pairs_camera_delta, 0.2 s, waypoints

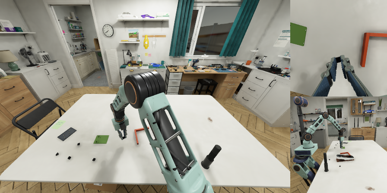R -163 298 724, 0 84 54, 84 -29 45, 15. Base. Head 1 33. Camera 725, 0 -84 -54

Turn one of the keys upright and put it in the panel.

position x=+38 y=-20 z=+5 rotation rx=+0.0 ry=+13.2 rz=+8.5 grip=-6 | base forward=+0 left=+0 turn_left=+0.0 | head pan=+0.0 tilt=-0.1
